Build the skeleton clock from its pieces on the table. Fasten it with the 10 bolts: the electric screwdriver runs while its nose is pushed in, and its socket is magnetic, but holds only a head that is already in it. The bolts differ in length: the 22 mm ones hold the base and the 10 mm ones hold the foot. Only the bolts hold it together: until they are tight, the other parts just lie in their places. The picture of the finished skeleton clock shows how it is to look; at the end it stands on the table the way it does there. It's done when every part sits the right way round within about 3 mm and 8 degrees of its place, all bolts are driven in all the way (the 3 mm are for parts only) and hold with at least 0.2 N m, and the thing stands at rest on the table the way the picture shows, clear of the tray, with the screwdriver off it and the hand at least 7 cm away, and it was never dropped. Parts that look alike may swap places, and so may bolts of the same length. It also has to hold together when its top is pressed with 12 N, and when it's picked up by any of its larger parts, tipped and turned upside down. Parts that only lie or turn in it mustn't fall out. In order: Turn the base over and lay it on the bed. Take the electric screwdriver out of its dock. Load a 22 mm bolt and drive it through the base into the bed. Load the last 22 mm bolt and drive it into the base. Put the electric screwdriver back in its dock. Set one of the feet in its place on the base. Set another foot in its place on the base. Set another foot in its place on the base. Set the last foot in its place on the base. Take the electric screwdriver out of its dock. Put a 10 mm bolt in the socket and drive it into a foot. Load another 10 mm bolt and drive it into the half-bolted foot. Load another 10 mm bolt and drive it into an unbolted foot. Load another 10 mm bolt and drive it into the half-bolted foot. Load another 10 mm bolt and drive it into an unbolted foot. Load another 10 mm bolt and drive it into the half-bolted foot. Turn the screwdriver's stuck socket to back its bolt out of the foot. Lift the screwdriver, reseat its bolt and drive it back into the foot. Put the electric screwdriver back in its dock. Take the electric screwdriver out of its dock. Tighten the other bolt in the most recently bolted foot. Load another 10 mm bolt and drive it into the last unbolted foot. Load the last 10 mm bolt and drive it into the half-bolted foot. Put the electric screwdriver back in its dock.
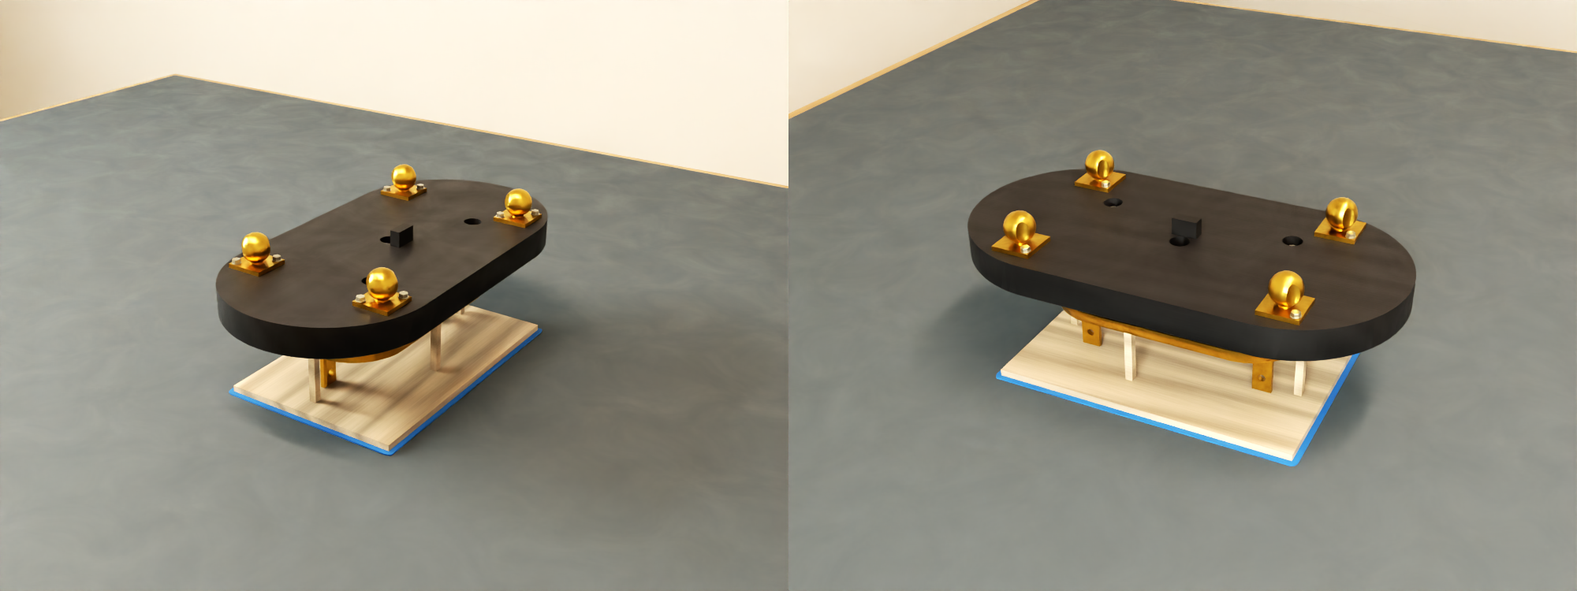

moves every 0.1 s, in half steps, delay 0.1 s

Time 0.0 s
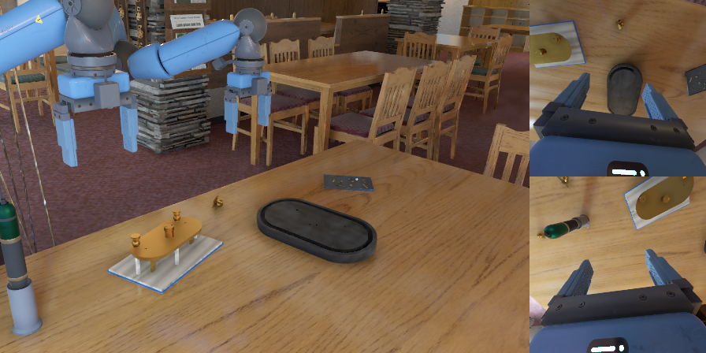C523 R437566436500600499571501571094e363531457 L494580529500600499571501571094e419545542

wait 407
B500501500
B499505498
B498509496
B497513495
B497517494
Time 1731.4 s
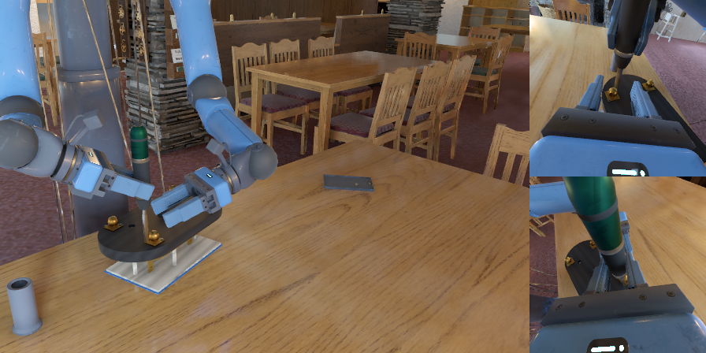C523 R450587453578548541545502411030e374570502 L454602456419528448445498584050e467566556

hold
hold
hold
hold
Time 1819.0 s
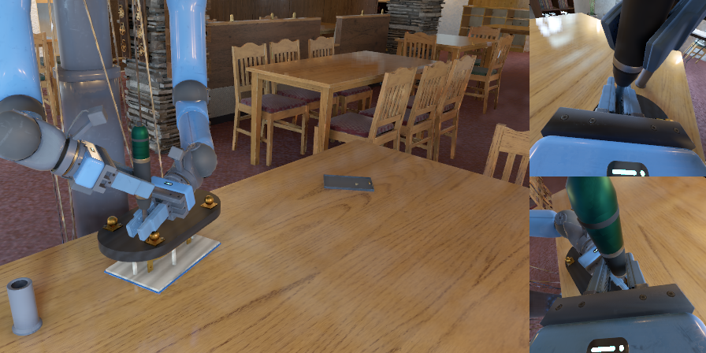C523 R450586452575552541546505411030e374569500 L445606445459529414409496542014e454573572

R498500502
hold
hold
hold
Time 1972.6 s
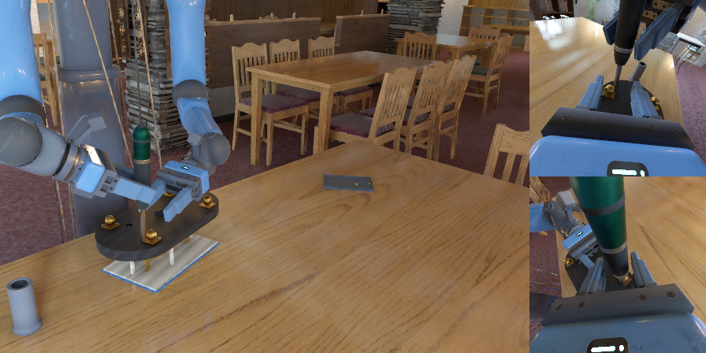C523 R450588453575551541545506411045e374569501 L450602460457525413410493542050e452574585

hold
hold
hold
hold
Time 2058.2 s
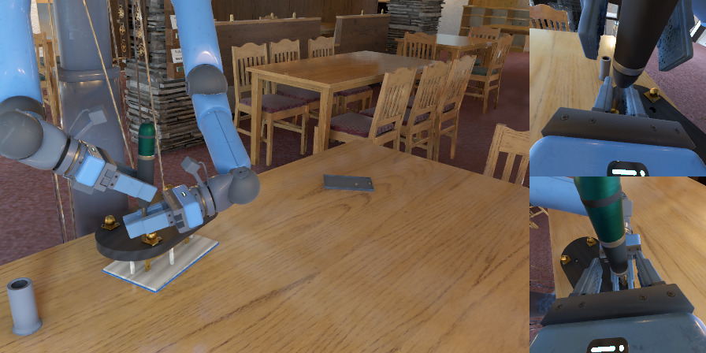C523 R450588455576553538546498411059e373571505 L440606450410521461460500592022e468557540

hold
hold
hold
hold
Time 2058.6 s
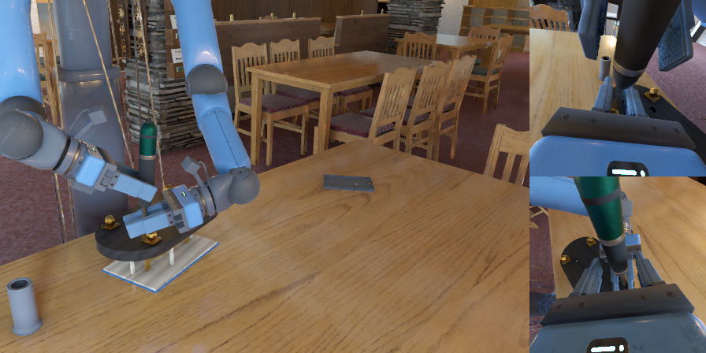C523 R450588455576553538546498411059e373571505 L440606450410521461460500592022e468557540

hold
hold
hold
hold
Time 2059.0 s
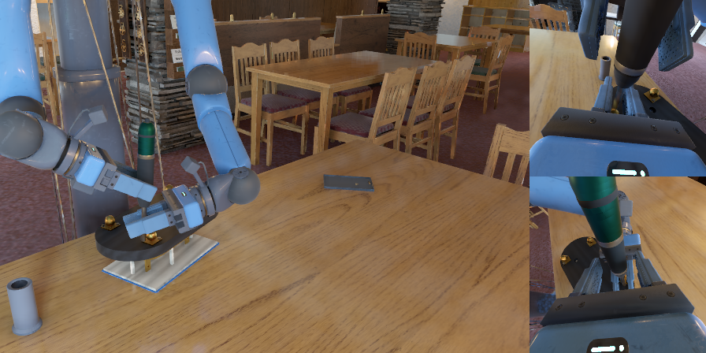C523 R450588455576553538546498411059e373571505 L440606450410521461460500592022e468557540

hold
hold
hold
hold
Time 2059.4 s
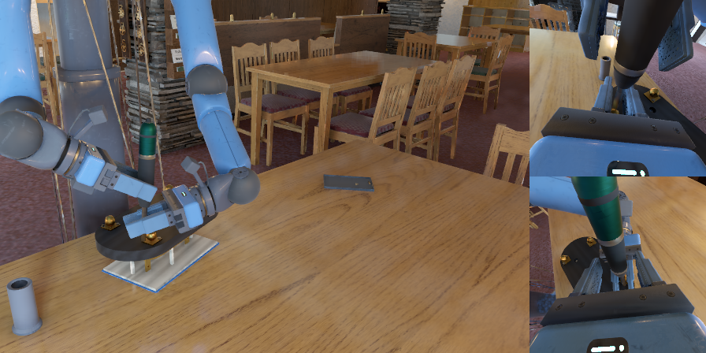C523 R450588455576553538546498411059e373571505 L440606450410521461460500592022e468557540

hold
hold
hold
hold
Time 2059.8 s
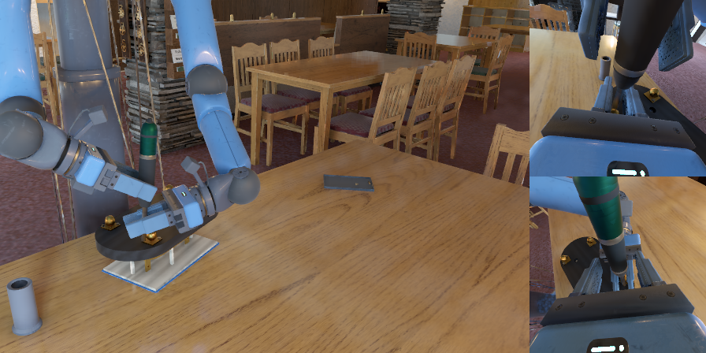C523 R450588455576553538546498411059e373571505 L440606450410521461460500592022e468557540

hold
hold
hold
hold
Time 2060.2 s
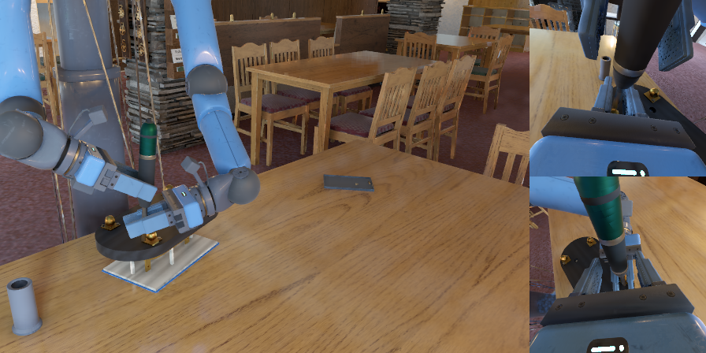C523 R450588455576553538546498411059e373571505 L440606450410521461460500592022e468557540

hold
hold
hold
hold
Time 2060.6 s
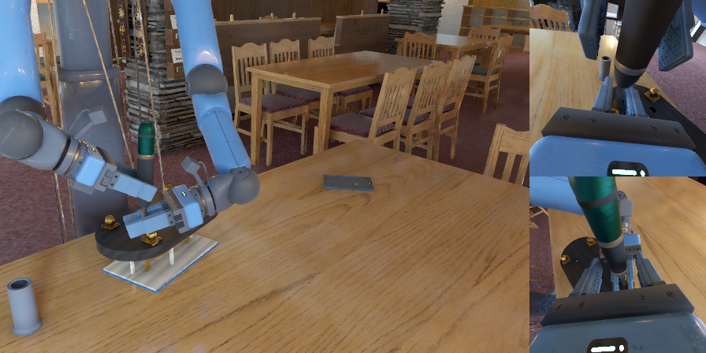C523 R450588455576553538546498411059e373571505 L440606450410521461460500592022e468557540

hold
hold
hold
hold
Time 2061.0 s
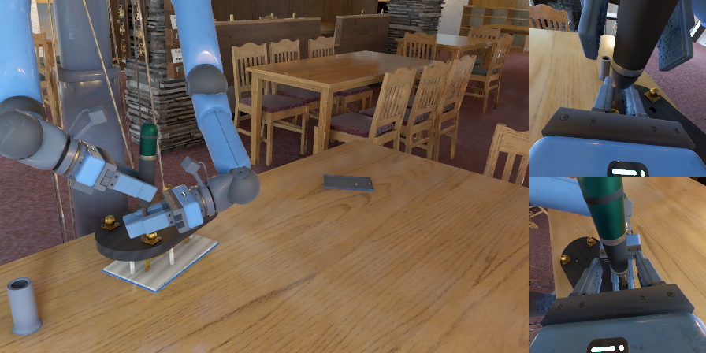C523 R450588455576553538546498411059e373571505 L440606450410521461460500592022e468557540

hold
hold
hold
hold
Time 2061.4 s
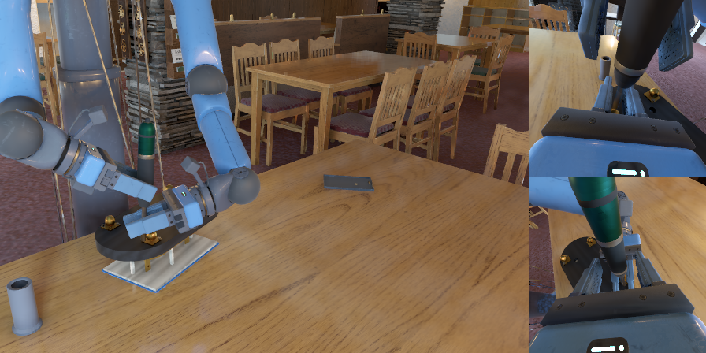C523 R450588455576553538546498411059e373571505 L440606450410521461460500592022e468557540

hold
hold
hold
hold
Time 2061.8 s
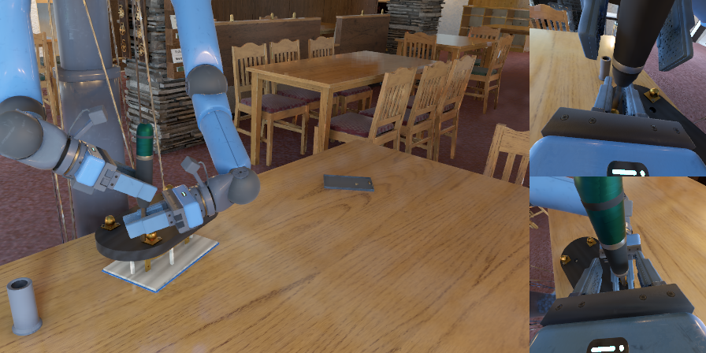C523 R450588455576553538546498411059e373571505 L440606450410521461460500592022e468557540

hold
hold
hold
hold
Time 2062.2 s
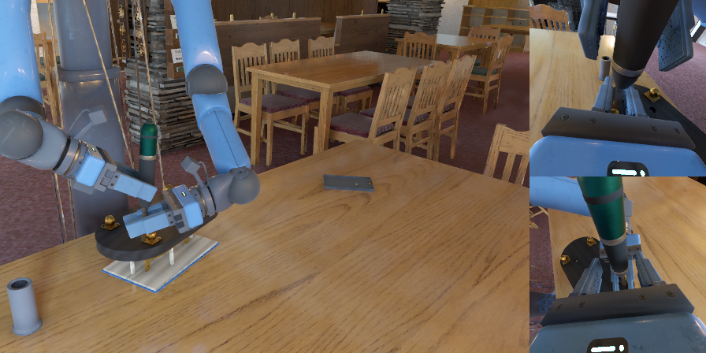C523 R450588455576553538546498411059e373571505 L440606450410521461460500592022e468557540

hold
hold
hold
hold
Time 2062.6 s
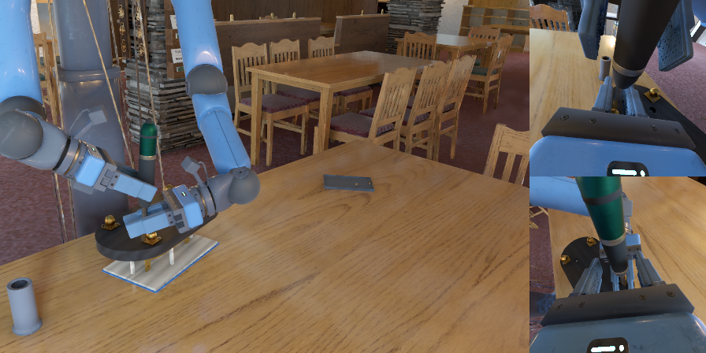C523 R450588455576553538546498411059e373571505 L440606450410521461460500592022e468557540

hold
L500500500500500502500
L500498500501500504478
hold
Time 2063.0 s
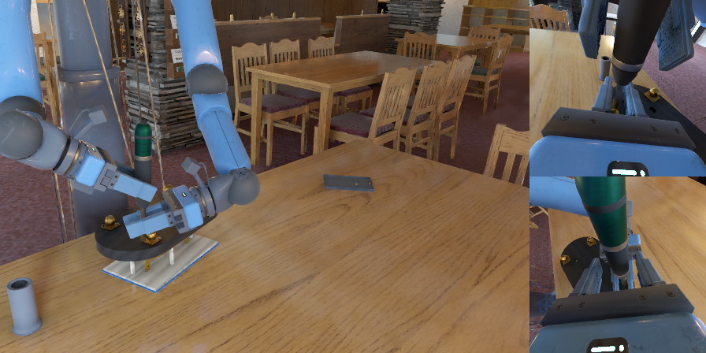C523 R450588455576553538546498411059e373571505 L440606450410520461460500592022e468557539

hold
hold
hold
hold
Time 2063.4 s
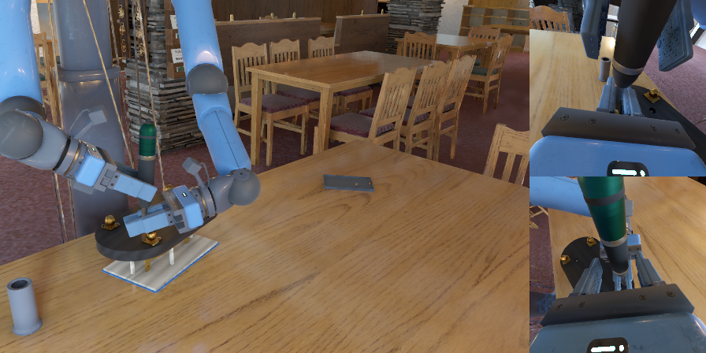C523 R450588455576553538546498411059e373571505 L440605450410520461460500592014e469557539

hold
hold
hold
hold
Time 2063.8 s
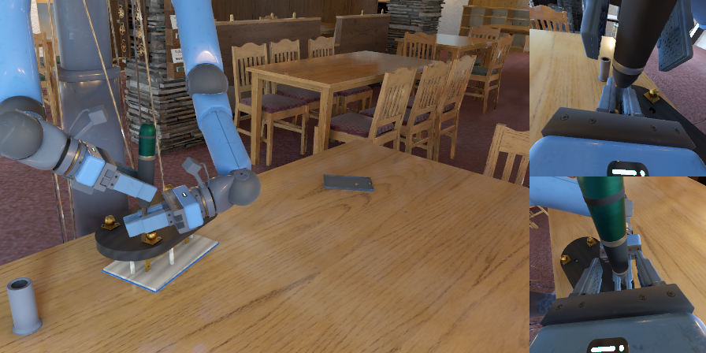C523 R450588455576553538546498411059e373571505 L440605450410520461460499592014e469557539

hold
L502500500500496500500
L502500500500490500500
L504500497500486500500
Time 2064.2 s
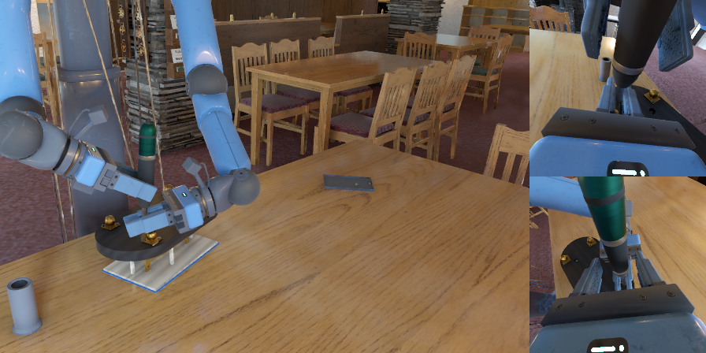C523 R450588455576553538546498411059e373571505 L440605450411519459458499591014e468557540

L504500497500484500500
L504502497500482500500
L502500500500484500500
L502500500502484500500
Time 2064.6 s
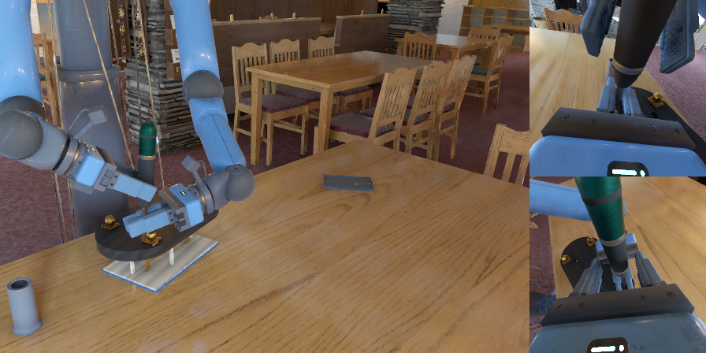C523 R450588455576553538546498411059e373571505 L440605449416519449447499585014e466562547

L502500500502484500500
L504500499500484500500
L504500499500484500500
L504500499502484500500
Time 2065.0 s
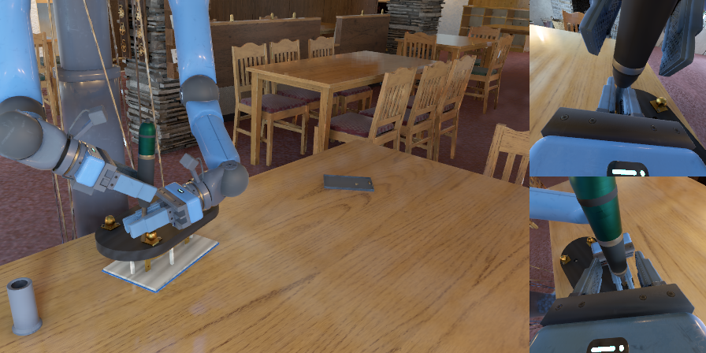C523 R450588455576553538546498411059e373571505 L441605448423519439438499578014e463566554

L504500499502484500500
L504500499502484500500
L504500501502484500500
L504500501500484500500
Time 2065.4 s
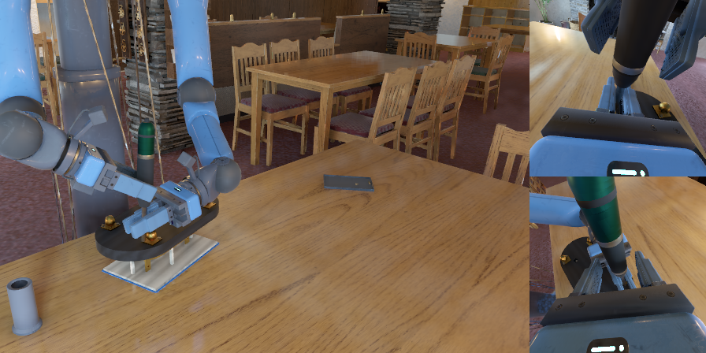C523 R450588455576553538546498411059e373571505 L442605447431520430429499570014e460569560

L504500499500484500500
L504500499502484502500
L506500499502484502500
L506500501502486500500
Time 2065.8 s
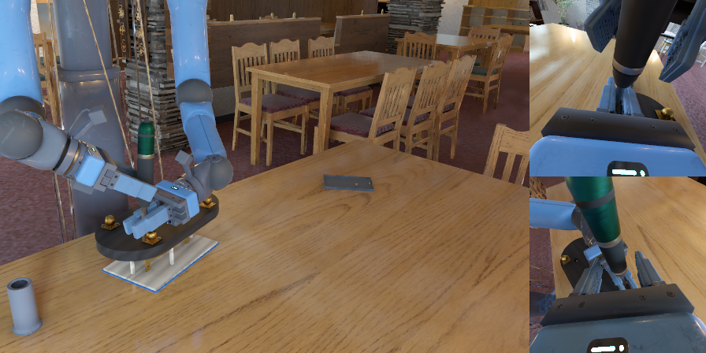C523 R450588455576553538546498411059e373571505 L442605447440519422420498561014e457571565

L506502501502484500500
L506500501500484500500
L505500503500484500500
L507500503502484500500
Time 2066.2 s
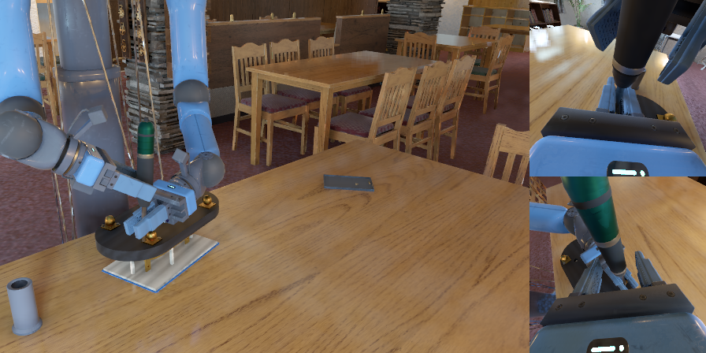C523 R450588455576553538546498411059e373571505 L443605446450519416414498551014e455572570

L507500503502484500500
L505500503502488500500
hold
hold
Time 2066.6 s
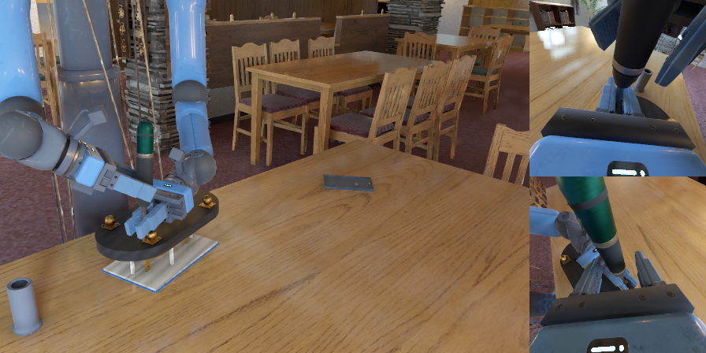C523 R450588455576553538546498411059e373571505 L444605446459520411409498542014e454573574

L501500506500500502500
hold
hold
hold
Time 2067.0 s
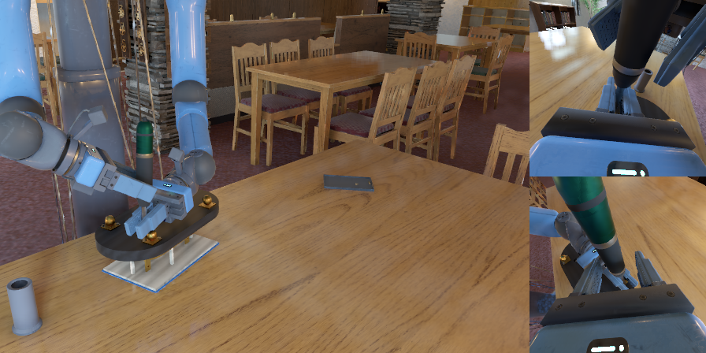C523 R450588455576553538546498411059e373571505 L444605446459520411409498542014e454573574

hold
hold
hold
hold
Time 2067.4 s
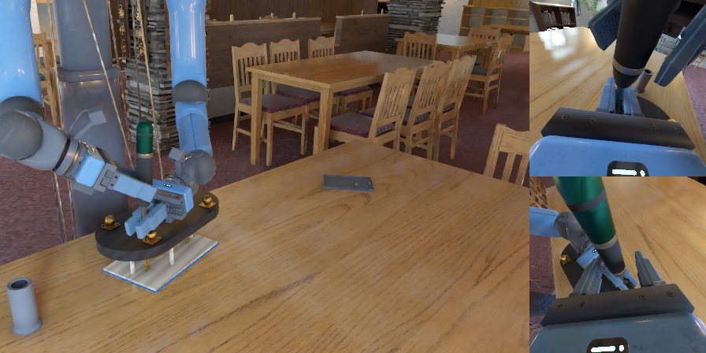C523 R450588455576553538546498411059e373571505 L444605446459519411409498542014e454573574

hold
hold
hold
hold
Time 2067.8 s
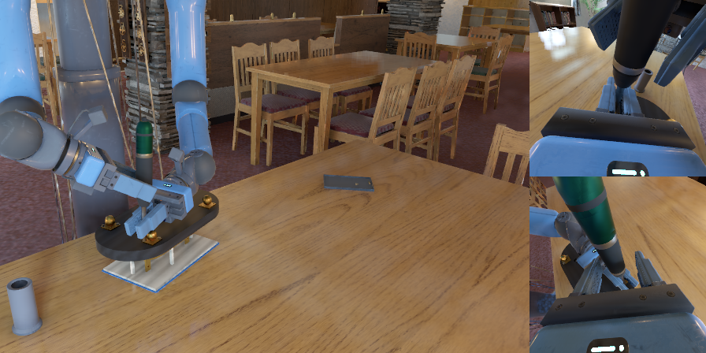C523 R450588455576553538546498411059e373571505 L444605446459519411409498542014e454573574

hold
hold
hold
hold
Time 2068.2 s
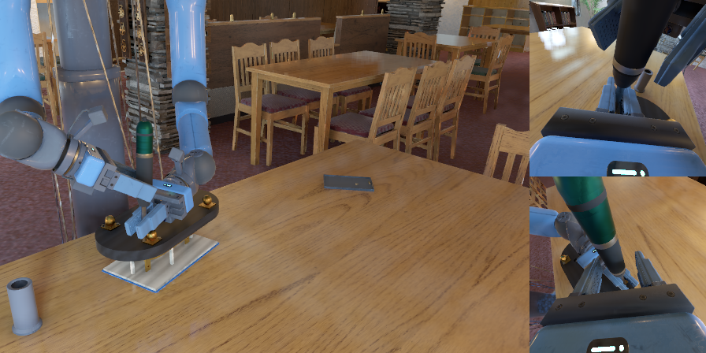C523 R450588455576553538546498411059e373571505 L444605446459519411409499542014e454573574

hold
hold
hold
hold
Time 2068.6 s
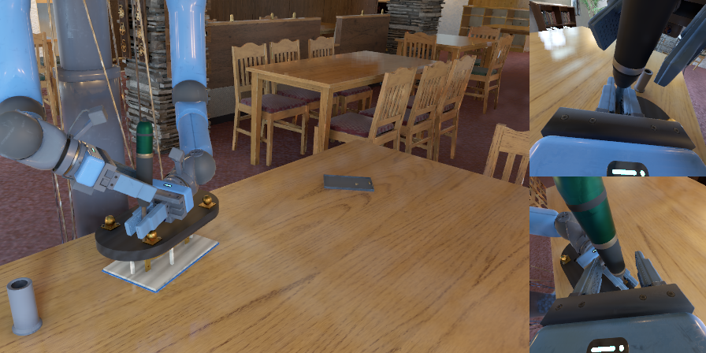C523 R450588455576553538546498411059e373571505 L444605446459519411409498542014e454573574

hold
hold
hold
hold
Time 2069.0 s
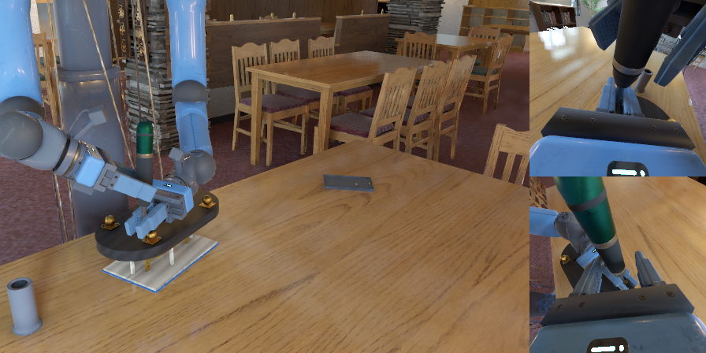C523 R450588455576553538546498411059e373571505 L444605446459519411409498542014e454573574

hold
hold
L501500504
hold
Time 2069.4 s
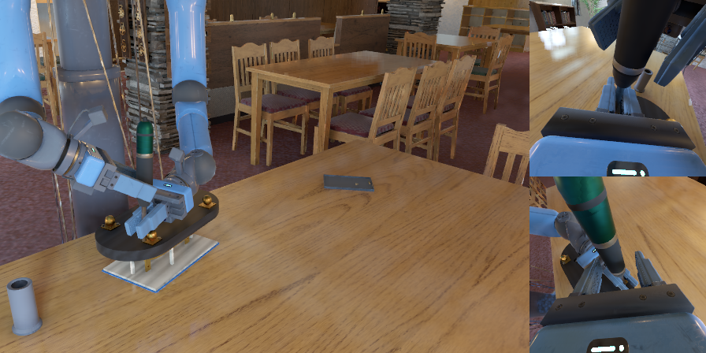C523 R450588455576553538546498411059e373571505 L444605446459519411409498542014e454573574

hold
hold
hold
hold
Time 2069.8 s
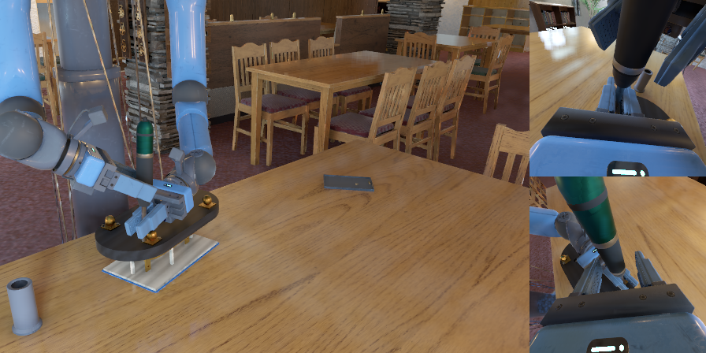C523 R450588455576553538546498411059e373571505 L444605446459519411409498542014e454573574

hold
hold
hold
hold
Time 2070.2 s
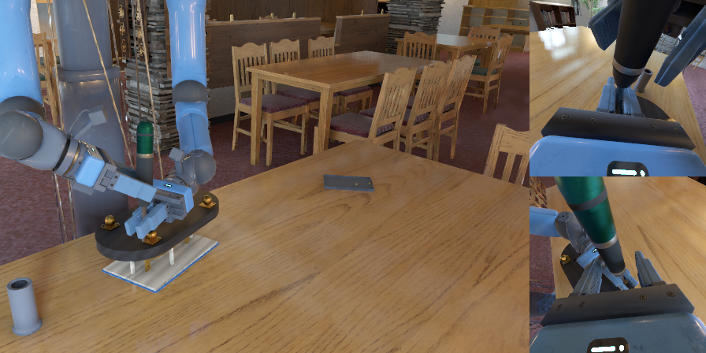C523 R450588455576553538546498411059e373571505 L444605446459519411409498542014e454573574

hold
hold
hold
hold
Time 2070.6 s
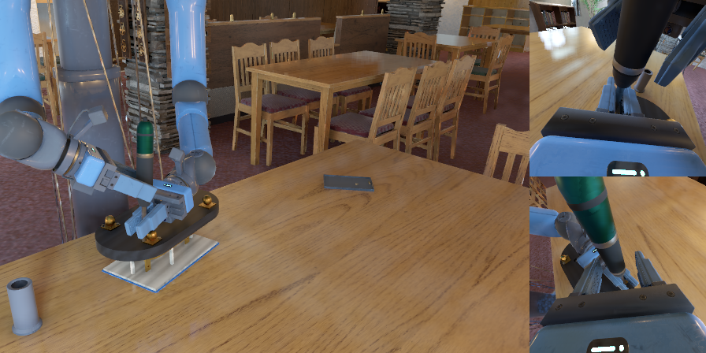C523 R450588455576553538546498411059e373571505 L444605446459519411409498542014e454573574

hold
hold
hold
hold
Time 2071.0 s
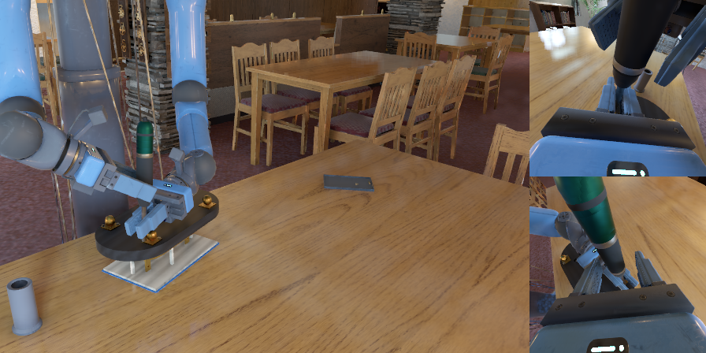C523 R450588455576553538546498411059e373571505 L444605446458519411409498542014e454573574

hold
hold
hold
hold
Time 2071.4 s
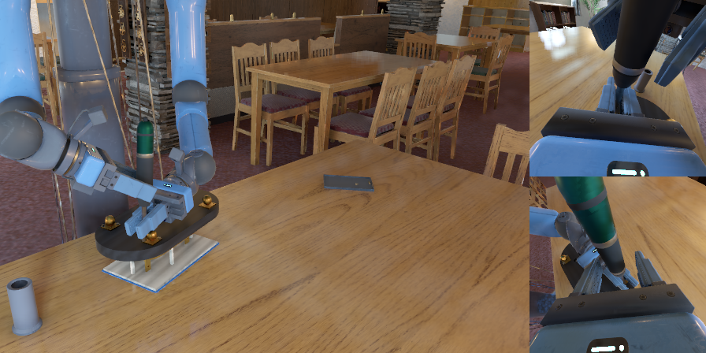C523 R450588455576553538546498411059e373571505 L444605446459519411409498542014e454573574

hold
hold
hold
hold
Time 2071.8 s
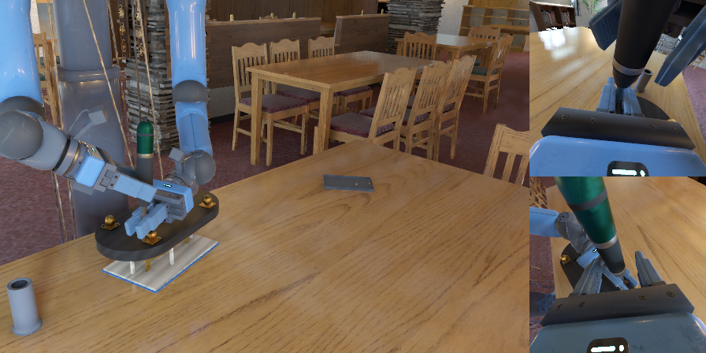C523 R450588455576553538546498411059e373571505 L444605446459519411409498542014e454573574

hold
hold
L501500504500500500515
L501500504502500500508
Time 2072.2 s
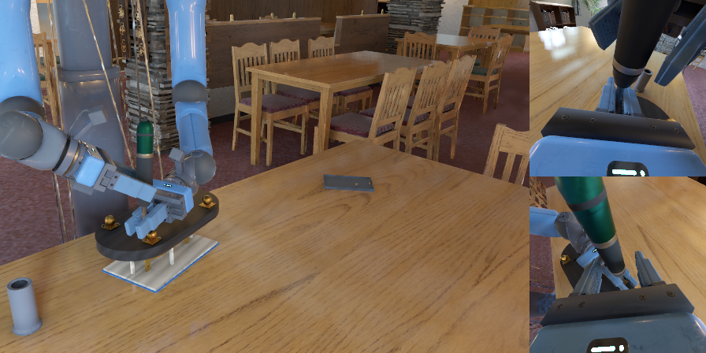C523 R450588455576553538546498411059e373571505 L444605446459519411409498542014e454573574

hold
hold
hold
hold
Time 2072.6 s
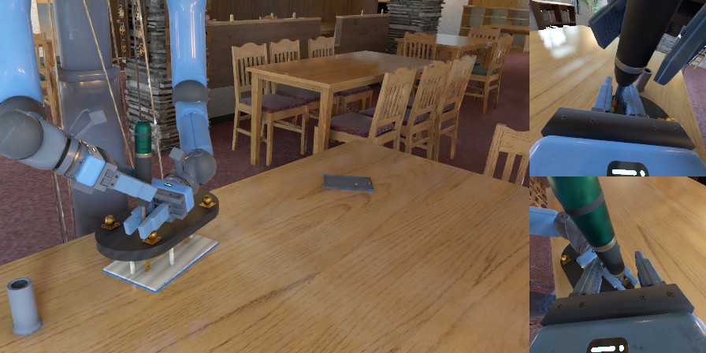C523 R450588455576553538546498411059e373571505 L444605447459520411409498542022e454573574

hold
hold
hold
hold
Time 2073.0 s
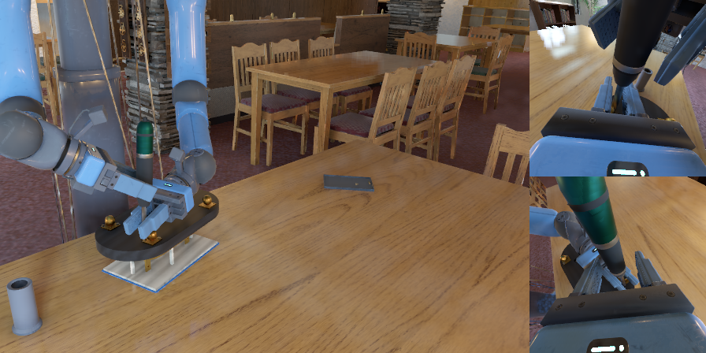C523 R450588455576553538546498411059e373571505 L444605447459520411409498542022e454573574

hold
hold
hold
hold
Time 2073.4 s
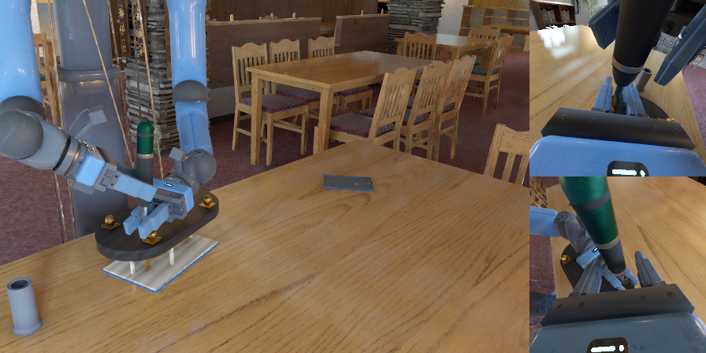C523 R450588455576553538546498411059e373571505 L444605447459520411409498542022e454573574

hold
hold
hold
hold
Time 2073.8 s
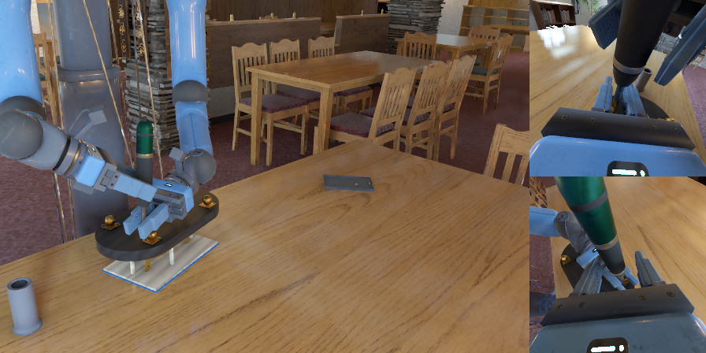C523 R450588455576553538546498411059e373571505 L444605447459520411409498542022e454573574

hold
hold
hold
hold
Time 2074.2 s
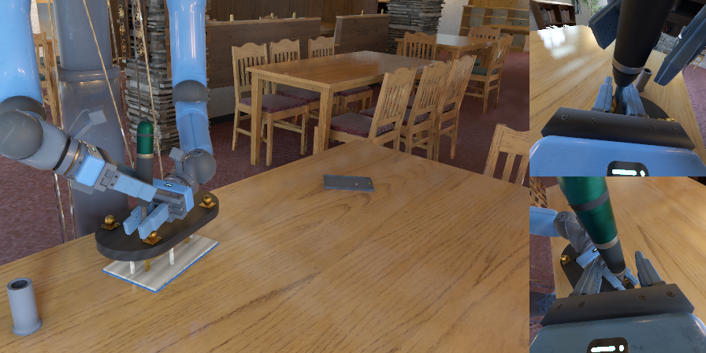C523 R450588455576553538546498411059e373571505 L444605447459520411409498542022e454573574

hold
hold
hold
hold
